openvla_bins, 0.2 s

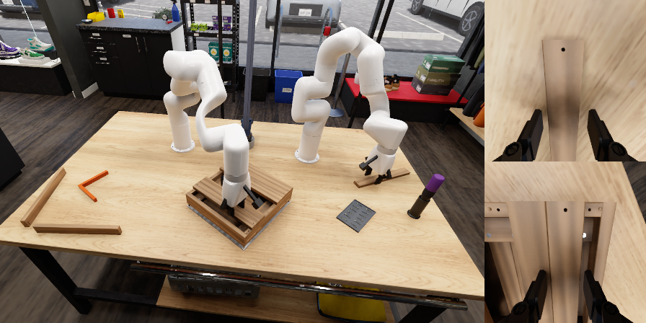R -23 159 905, -2 78 62, -65 46 -60, 46. L 608 66 1177, -2 78 63, -34 -60 72, 56. Camera 807, 3 -78 -63

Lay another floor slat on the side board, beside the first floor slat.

128 128 128 128 128 128 132 128 129 128 128 128 128 46
